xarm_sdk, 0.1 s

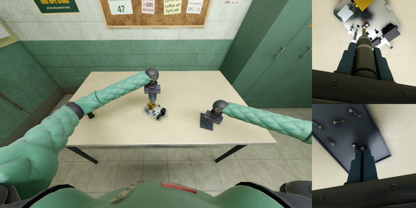R 567 -417 22, -2 2 -100, -59 -81 0, 2. L 703 15 176, 0 0 -100, 0 -100 0, 30. Base. Head -1 47. Camera 142 -5 735, 67 -1 -74, -1 -100 0
right.set_servo_cartesian([567.3, -416.7, 22.0, -179.9, 1.6, -36.0])
right.set_gripper_position(15)
left.set_servo_cartesian([702.7, 14.6, 175.9, 179.9, 0.1, 0.1])
left.set_gripper_position(230)
base.move(0.0, 0.0, 0.0)
head.move(-0.6, 47.3)

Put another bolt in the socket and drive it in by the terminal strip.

right.set_servo_cartesian([576.8, -402.2, 31.3, -179.6, 5.9, -45.4])
right.set_gripper_position(27)
left.set_servo_cartesian([702.8, 14.8, 176.5, 180.0, 0.2, 0.2])
left.set_gripper_position(2)
